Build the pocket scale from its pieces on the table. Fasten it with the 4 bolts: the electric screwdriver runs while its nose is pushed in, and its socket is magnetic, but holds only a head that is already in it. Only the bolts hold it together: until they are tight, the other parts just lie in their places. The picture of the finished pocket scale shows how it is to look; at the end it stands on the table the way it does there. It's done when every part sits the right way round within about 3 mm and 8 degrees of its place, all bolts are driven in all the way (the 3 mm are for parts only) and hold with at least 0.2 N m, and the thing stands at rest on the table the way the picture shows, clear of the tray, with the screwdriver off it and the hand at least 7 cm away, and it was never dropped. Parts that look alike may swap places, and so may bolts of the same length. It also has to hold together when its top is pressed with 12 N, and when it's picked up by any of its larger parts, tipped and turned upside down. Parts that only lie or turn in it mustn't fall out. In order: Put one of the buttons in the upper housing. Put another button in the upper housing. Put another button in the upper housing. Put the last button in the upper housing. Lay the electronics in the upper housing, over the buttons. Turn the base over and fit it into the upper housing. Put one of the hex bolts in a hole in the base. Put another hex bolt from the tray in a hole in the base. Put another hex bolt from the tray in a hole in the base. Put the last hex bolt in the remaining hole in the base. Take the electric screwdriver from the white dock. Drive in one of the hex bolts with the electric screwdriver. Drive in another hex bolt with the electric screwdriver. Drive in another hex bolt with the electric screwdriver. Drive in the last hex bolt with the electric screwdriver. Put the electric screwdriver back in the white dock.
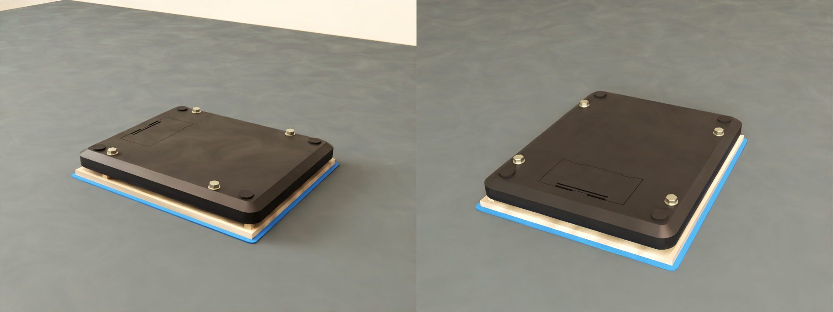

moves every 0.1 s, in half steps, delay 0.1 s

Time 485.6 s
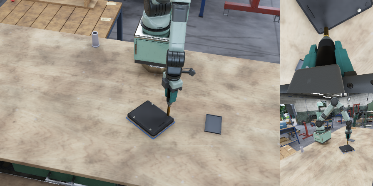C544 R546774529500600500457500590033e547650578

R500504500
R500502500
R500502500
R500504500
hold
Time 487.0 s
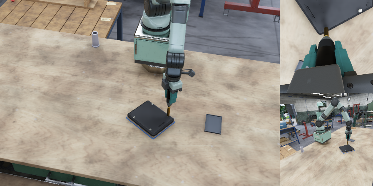C544 R546775529501600500457500590033e547651577

R500508500
hold
hold
R499508502
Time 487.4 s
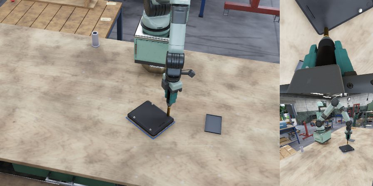C544 R546776529501600500457500590033e547651577

hold
hold
hold
R500508500
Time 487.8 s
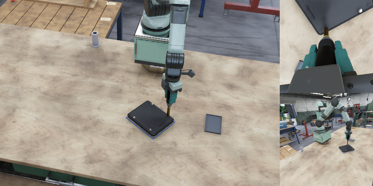C544 R546776529501600500457500590033e547651577

hold
hold
hold
R499508502
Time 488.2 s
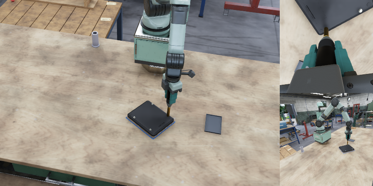C544 R546776529501600500457500590033e547651577

hold
hold
R500508500
hold
